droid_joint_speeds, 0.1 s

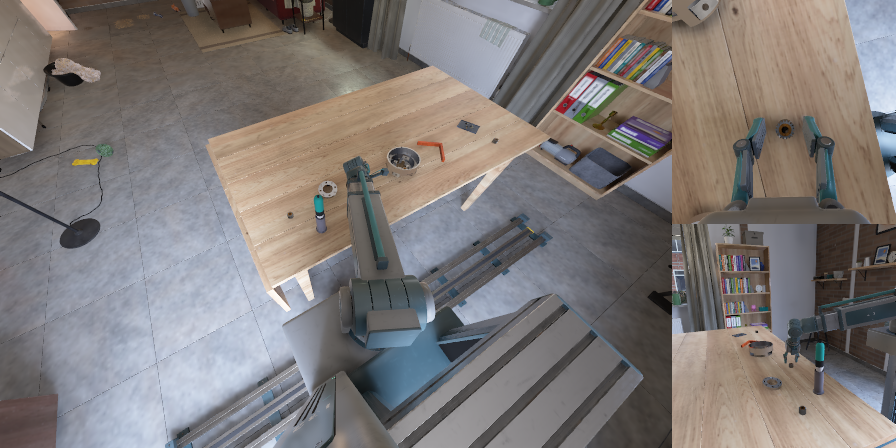R joints 26 77 52 5 -27 -72 82, 482 -323 44, -9 -43 -90, -98 20 0, 48. Torso joints 630. Base. Camera 14 136 844, 45 -26 -85, -50 -87 0

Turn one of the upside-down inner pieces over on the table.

[-0.14, -0.11, -0.001, 0.000, -0.31, 0.05, 0.28, 0.56, 0.000, 0.000, 0.000, 0.00]
